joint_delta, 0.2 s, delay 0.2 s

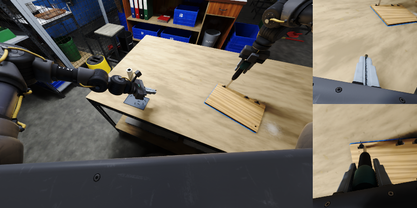R joints 115 39 -138 58 -73 32 -39, 599 -525 171, 0 0 -100, -58 -81 0, 36. L joints 92 29 -123 111 -1 -8 -96, 515 -6 99, 22 -82 -53, -97 -26 0, 2. Torso joints 653. Base. Camera 119 -3 576, 54 -3 -84, -5 -100 0

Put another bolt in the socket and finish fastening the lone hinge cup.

R507498498499493503497464 L500500500500500500500498 B500500500
